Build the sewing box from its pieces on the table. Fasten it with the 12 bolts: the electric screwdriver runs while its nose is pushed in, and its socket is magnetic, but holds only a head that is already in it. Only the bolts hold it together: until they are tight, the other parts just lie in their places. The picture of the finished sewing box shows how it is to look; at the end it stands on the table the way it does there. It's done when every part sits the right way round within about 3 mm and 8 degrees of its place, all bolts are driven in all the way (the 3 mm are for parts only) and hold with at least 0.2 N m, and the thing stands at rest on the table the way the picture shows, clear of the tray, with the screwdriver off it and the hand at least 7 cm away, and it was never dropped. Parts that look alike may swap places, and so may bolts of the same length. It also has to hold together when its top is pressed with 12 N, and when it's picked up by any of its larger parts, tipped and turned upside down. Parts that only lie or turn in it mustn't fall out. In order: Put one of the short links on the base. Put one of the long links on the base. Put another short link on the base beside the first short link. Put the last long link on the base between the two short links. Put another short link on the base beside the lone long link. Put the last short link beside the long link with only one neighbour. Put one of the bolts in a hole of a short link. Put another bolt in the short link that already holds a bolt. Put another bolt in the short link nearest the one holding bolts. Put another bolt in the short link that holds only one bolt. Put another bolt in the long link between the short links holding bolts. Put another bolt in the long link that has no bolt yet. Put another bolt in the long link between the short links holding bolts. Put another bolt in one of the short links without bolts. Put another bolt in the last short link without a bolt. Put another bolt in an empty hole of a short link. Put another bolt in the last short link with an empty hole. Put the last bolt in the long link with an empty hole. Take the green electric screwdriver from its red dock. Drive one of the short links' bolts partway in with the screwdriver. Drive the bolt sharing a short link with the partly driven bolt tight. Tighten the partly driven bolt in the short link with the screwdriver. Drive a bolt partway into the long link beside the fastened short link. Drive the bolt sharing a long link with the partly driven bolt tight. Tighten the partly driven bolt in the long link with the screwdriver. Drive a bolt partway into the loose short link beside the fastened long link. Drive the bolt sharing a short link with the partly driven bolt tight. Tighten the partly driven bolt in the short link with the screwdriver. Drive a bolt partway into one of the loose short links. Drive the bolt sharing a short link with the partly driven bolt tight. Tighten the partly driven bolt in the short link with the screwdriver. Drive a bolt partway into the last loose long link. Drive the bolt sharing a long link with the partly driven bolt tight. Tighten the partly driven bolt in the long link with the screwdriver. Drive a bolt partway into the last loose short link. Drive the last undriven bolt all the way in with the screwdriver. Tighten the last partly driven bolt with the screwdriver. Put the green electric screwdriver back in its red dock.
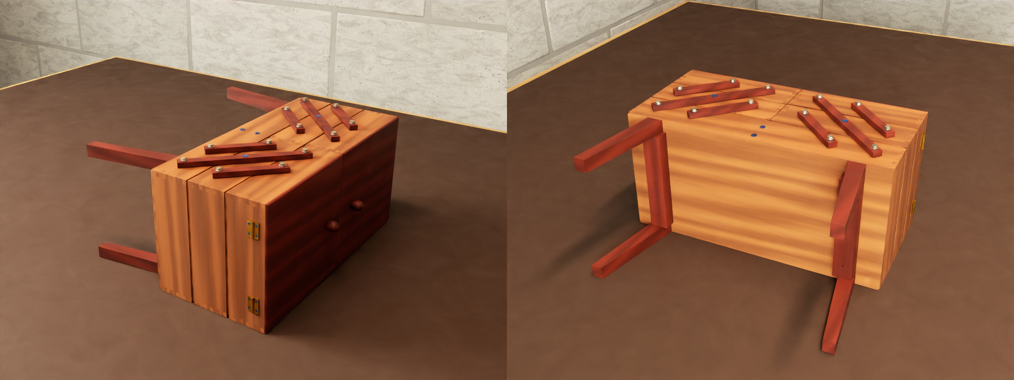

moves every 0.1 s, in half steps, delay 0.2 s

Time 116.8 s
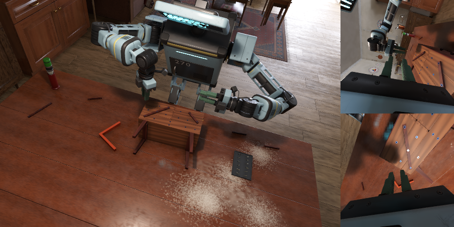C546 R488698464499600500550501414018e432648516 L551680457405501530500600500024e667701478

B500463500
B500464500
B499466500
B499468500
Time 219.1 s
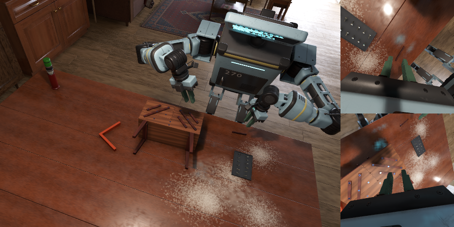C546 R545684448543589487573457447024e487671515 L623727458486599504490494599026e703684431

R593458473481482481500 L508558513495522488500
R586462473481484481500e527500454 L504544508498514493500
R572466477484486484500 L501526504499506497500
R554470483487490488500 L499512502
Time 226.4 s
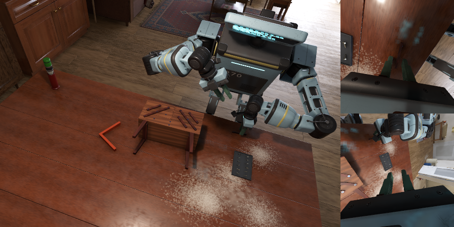C546 R579667439567571479568430479024e497671497 L624750463500600499517501599026e695694432

L500508500
hold
hold
L500498500500500500474
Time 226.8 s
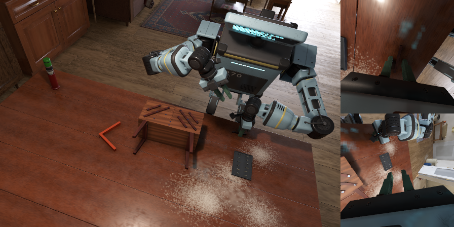C546 R579667439567571479568430479024e497671497 L623753464500600499517501599026e694696433

hold
hold
hold
hold
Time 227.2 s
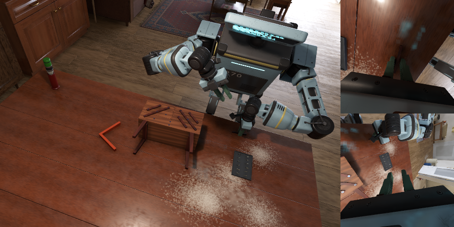C546 R579667439567571479568430479024e497671497 L623753464500600499517501599009e694696433

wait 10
L500496500
L500488500
L499474497501496503500
L494462494503490505500
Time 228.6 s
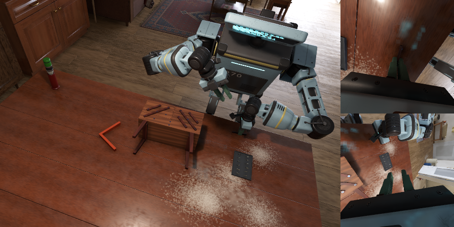C546 R579667439567571479568430479024e497671497 L623753464500600499517501599005e694696433

L485448489505480510500e510474495
L478434485508468515500
L471424480512458521500
L467420477516450524500
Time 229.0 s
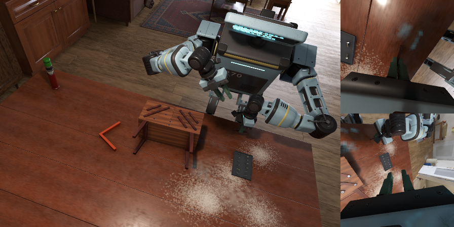C546 R579667439567571479568430479024e497671497 L622745462495600501509499600005e696692432

L463416471519446525500
L462416469524446524500
L463418471526446523500
L464416474529448522500e515482499
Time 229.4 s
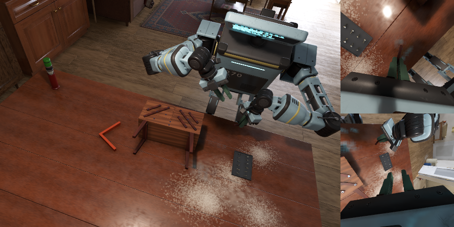C546 R579667439567571479568430479024e497671498 L615728457477597507474487596005e700688432

R504504499 L464414474531450522500
R509510497 L463414471533450521500
R516518495 L463416471536452520500
R521524492 L465416472538454520500
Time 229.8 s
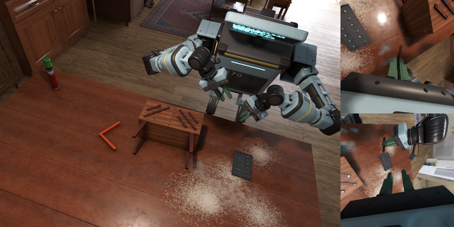C546 R579668439567571479568430479024e497671498 L607709451457589514444461573005e703684432

R528532490 L469426473534460517500
R535536490 L474438477531468514500
R532536491 L481456486522478509500
R526530491 L490474493515488507500
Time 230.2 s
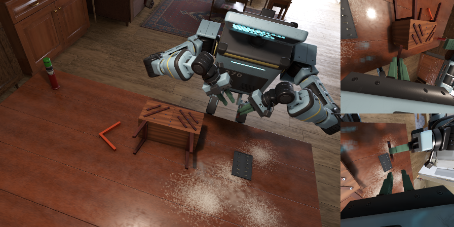C546 R584673437567571479568430479024e499673495 L599691445439577519432437537005e702682431

R518522495 L495488496507494504500
R514514496
R507506498
L500500500
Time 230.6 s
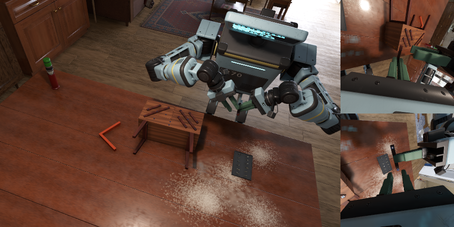C546 R590679436567571479568430479024e502677493 L597685443433571521432430521005e702682431

hold
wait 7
R502502501
R506506500
R511510497
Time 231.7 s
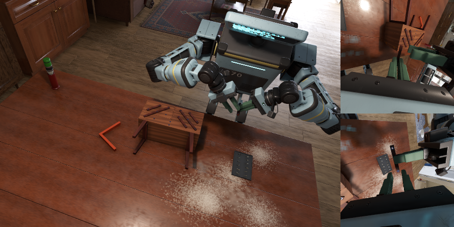C546 R590680435567571479568430479024e502677493 L597685443433571520432430521005e702682431

R516512495
R518514495
R516514497
R509510497
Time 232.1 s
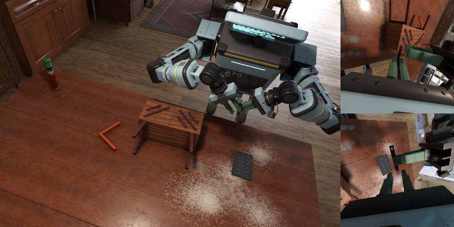C546 R593682435567571479568430479024e503678491 L597685443433571520432430521005e702682431

hold
hold
R500500500500500500476
hold
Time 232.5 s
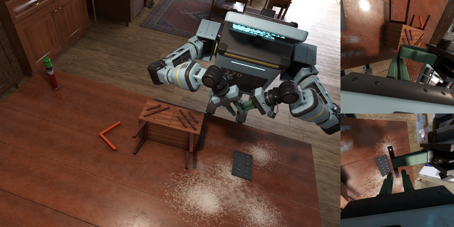C546 R595684434567571479568430479024e505679490 L597685443433571520432430521005e702682431

hold
hold
hold
hold
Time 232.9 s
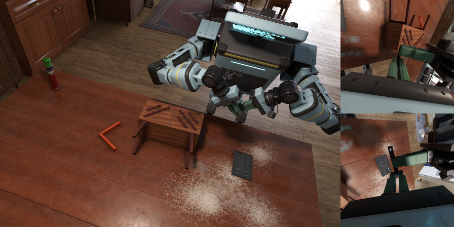C546 R595684434567571479568430479009e505679490 L597685443433571520432430521005e702682431

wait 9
L500500500500500500519
hold
hold
hold
hold
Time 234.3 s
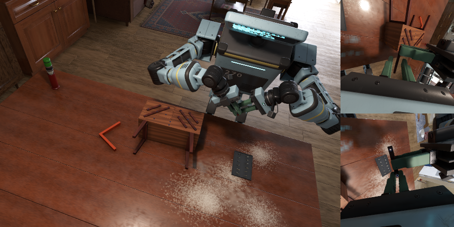C546 R595684434567571479568430479009e505679490 L597685443433571520432430521024e702682431

R497500501502500501500 L504496499
R493502502502502501500 L509488497
R479506502505504504500 L518480495
R461512504508506507500 L525470493
R436516509513512512500 L535460490
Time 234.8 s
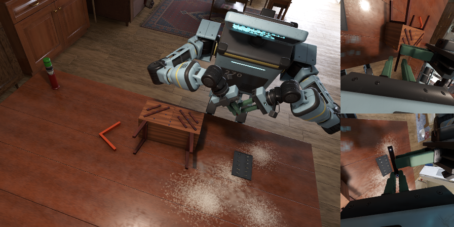C546 R594684435566572479568431478009e504679491 L598683442433571520432430521024e702681431

R419522512518516516500 L542452488
R406526512519516519500 L544444487
R399528514521518519500 L545444485
R395526515521520521500e468478542 L540450487
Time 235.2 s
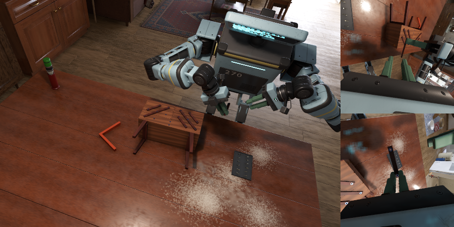C546 R579689436557580482572441464009e499677496 L606674440433571520432430521024e707677431

R394526517521522521500 L532458491
R395526519518522523500 L523468495
R395526519518522523500 L513480498
R394524517516522522500
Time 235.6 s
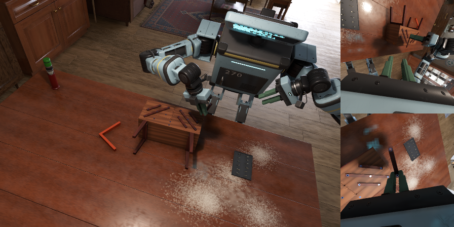C546 R556694440542590487572458445009e492673505 L614663438433571520432430521024e712672432

R395524515514522521500
R393524514514522523500
R393524514514524523500
R393524514512524523500 L501500498
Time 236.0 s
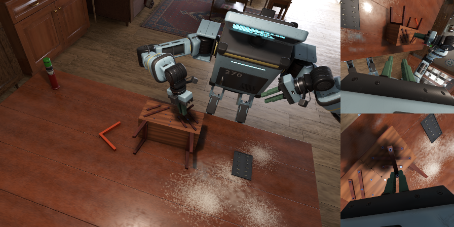C546 R533700444525597492567477429009e488672513 L615662438433571520432430521024e712671432

R401528515509522524500e490490526
R416532513508518521500 L500500500
R436536511507516517500
R460536506505512512500
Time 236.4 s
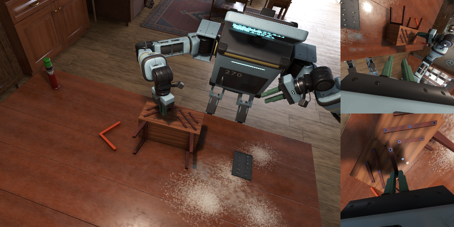C546 R510706447507600498556494417009e485670519 L615661437433571520432430521024e712670432

R480532502502506507500
R493524502
R497516501
hold
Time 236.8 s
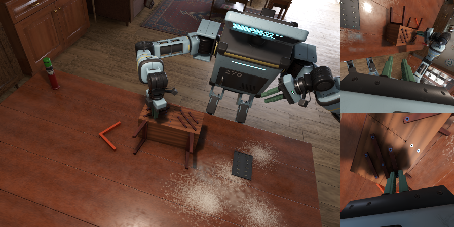C546 R503713448500600501550501414009e485672522 L615662437433571520432430521024e712670432

hold
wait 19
R502502501
R503506499
R501508498
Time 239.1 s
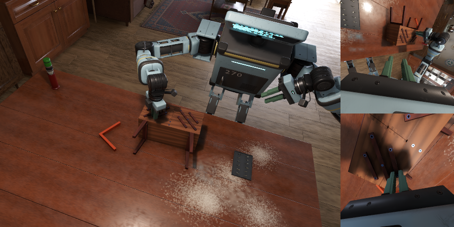C546 R502714448500600501550501414009e485672522 L615662437433571520432430521024e712670433

R500508500
hold
R500502500
hold
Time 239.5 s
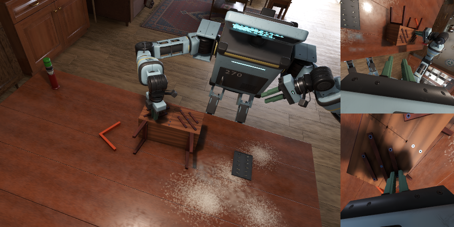C546 R503716448500600501550501414009e485673522 L615662437433571520432430521024e712670433

hold
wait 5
R500500500500500500514
R500500500500500500509
hold
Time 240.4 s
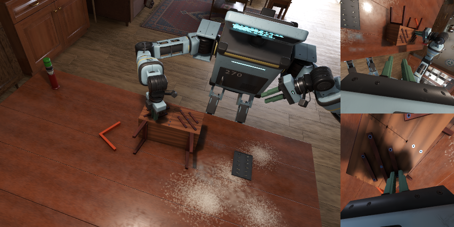C546 R503716448500600501550501414010e485673522 L615662437433571520432430521024e712670433

hold
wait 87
R500494500
R498484499
R498466499
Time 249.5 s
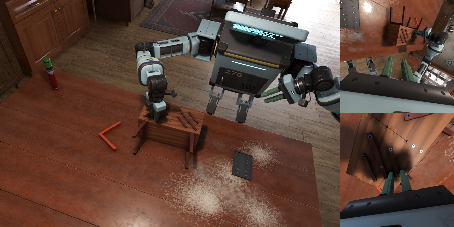C546 R503716448500600501550501414018e485673522 L615662437433571520432430521024e712670433

R500450500
R503440499
R501440498
R500452500e502476492
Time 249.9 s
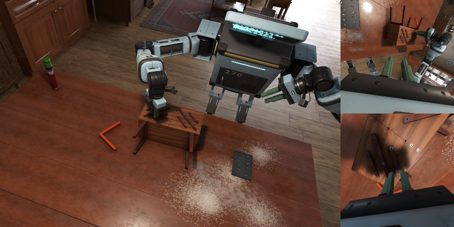C546 R502709448500600500550500414018e485671521 L615662437433571520432430521024e712670433

R502468501
R500484500
hold
hold
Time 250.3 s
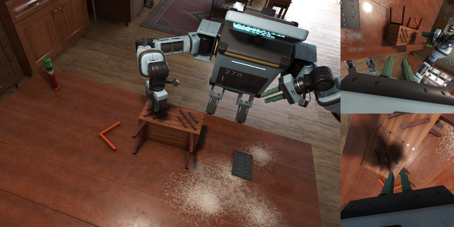C546 R503698448500600500550500414018e485666519 L615661437433571520432430521024e712670433

R500500500
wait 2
B500499500
B501496500
B502493500
B503490500
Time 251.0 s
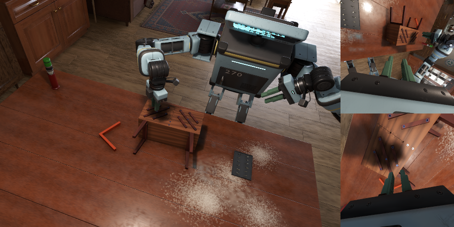C546 R503698448500600501550501414018e485666519 L615662437433571520432430521024e712670433

B504486500
B505483500
B506480500
B506478500
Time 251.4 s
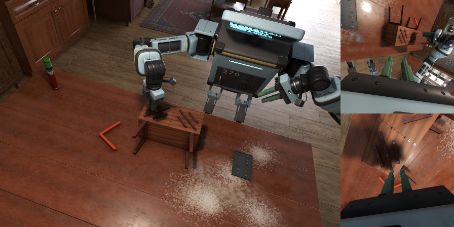C546 R498698448500600501550501414018e481666519 L611662437433571520432430521024e708670433

B507475500
B508472500
B508470501
B509468501
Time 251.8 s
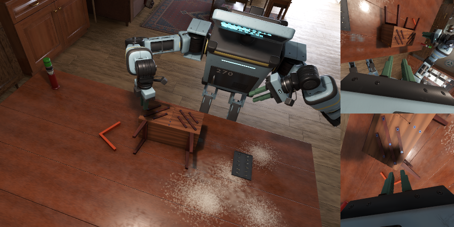C546 R488698448500600501550501414018e471666520 L601662438433571520432430521024e698670433

B509466500
B510465500
B510464500
B511462500
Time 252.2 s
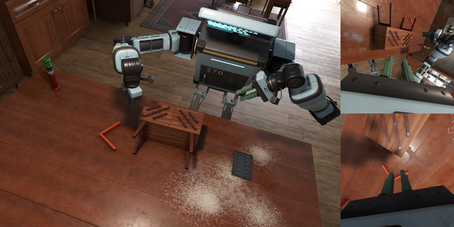C546 R474698448500600501551501414018e456666520 L587662438433571520432430521024e684670434

B511461500
B511461501
B511461501
B511461500
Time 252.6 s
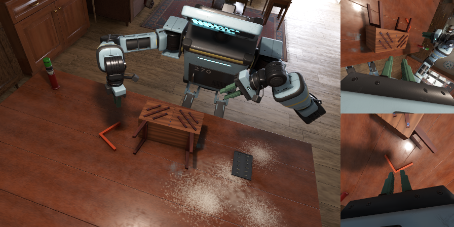C546 R457698449500600501551501414018e439666520 L569662439433571520432430521024e667670434

B510462500
B510463500
B510463500
B510464500
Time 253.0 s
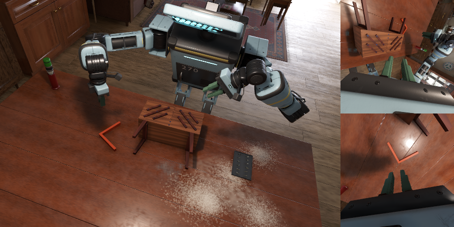C546 R439698449500600501551501414018e422666521 L552662439433571520432430521024e649670435

B510466500
B509468500
B509470501
B508472501
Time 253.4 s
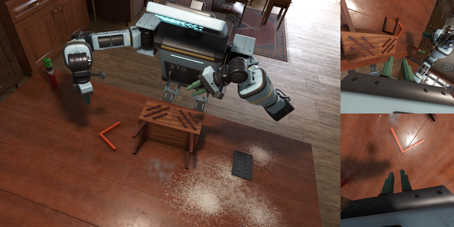C546 R423698450500600501551500414018e405666521 L535662440433571520432430521024e633670435

B507474500
B506477500
B506480500
B505483500
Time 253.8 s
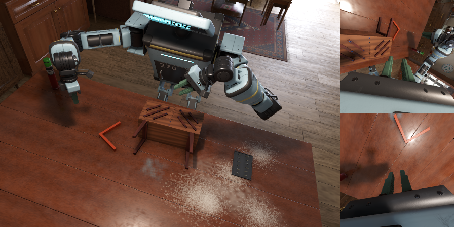C546 R410698450500600501551501414018e393666521 L523662440433571520432430521024e620670435

B504486500
B503489500
B502492500
B501495500
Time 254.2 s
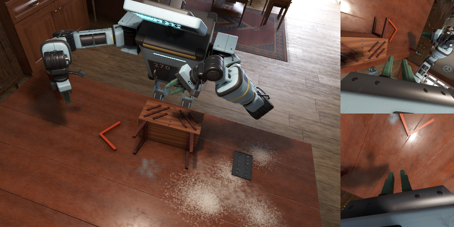C546 R402698450500600501551501414018e385666521 L515662440433571520432430521024e612670436

hold
hold
hold
hold
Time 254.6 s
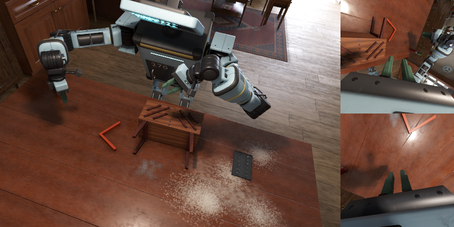C546 R400698450500600501551501414018e382666521 L512662440433571520432430521024e610670436

hold
hold
hold
hold
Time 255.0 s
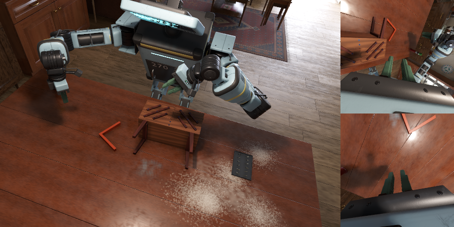C546 R400698450500600501551501414018e382666521 L512662440433571520432430521024e610670436

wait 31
L503502499
L511508497497502501500
L525516493493506502496
L542526488488512505500
L555538484484514505500
L569548480481518509500
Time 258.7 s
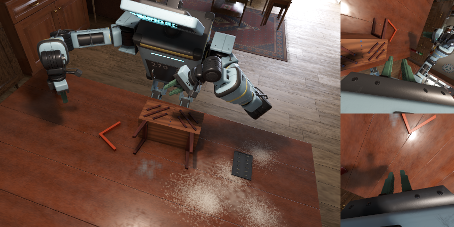C546 R400698450500600501551501414018e382666521 L515663439432571520433430524020e612672437

L578554479479520508500
L581556477477520507500
L581556477477520507500
L581556475477522507500
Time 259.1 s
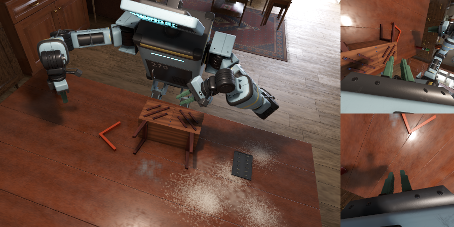C546 R400698450500600501551501414018e382666521 L529673435431570519441431542020e627679446

L579556475475522507500
L577554474475520507500
L579554475477520507500
L581556475477522507500
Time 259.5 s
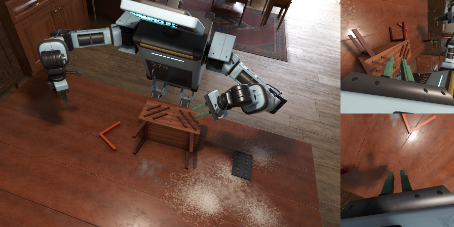C546 R400698450500600501551501414018e382666521 L547685430430569517453437562020e642682460

L579558475475522507500
L577560474475520507500
L577562476475520507500
L577566476475520507500
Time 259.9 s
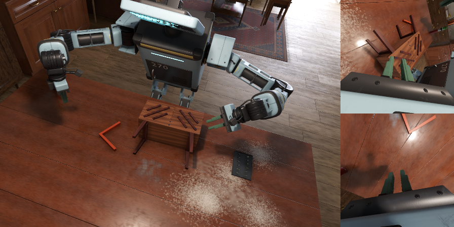C546 R400698450500600501551501414018e382666521 L565698425429568516468448579020e652679473

L575570476475520507500
L574572479475520507500
L571570481473520506500
L572570479473520506500
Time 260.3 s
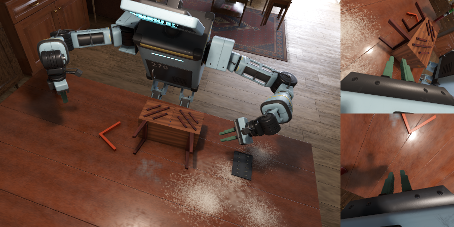C546 R400698450500600501551500414018e382666521 L581712420427567515483462591020e657673480

L571568476475520507500
L566570477475520505500e492534491
L561570480475520505500
L555564484477518505500
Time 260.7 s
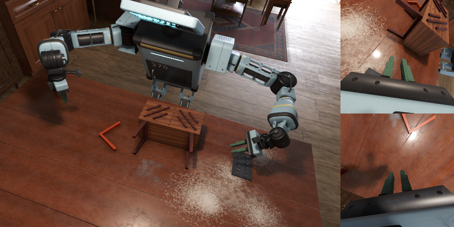C546 R400698450500600501551501414018e382666521 L597727415425565513499480598020e657675481

L547560490482514503500
L534552492487508500500
L519538493491504501500
L508524496
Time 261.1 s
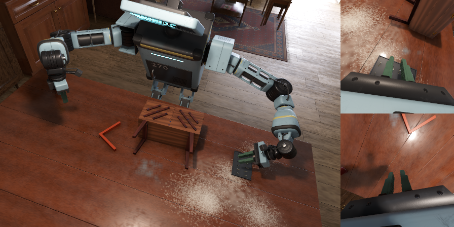C546 R400698450500600500551500414018e382666521 L609741412425565513513496599020e654684479

L503514497
hold
hold
hold
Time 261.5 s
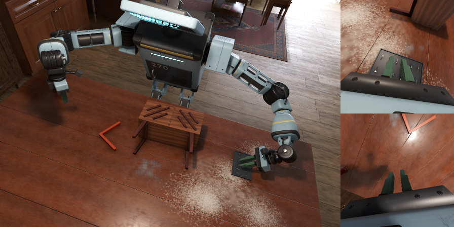C546 R400698450500600501551501414018e382666521 L612747411424564512515500599020e652688478

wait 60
L497502501500502500492
L495506503
L492510504
L490514505
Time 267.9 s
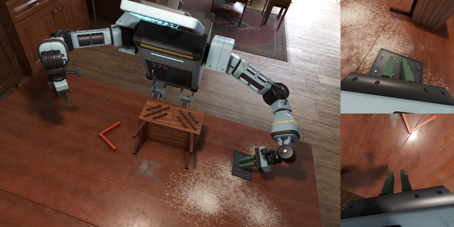C546 R400698450500600501551501414018e382666521 L612748411425564512515500599016e652689477

L491514503
L495512503
L499510502
hold
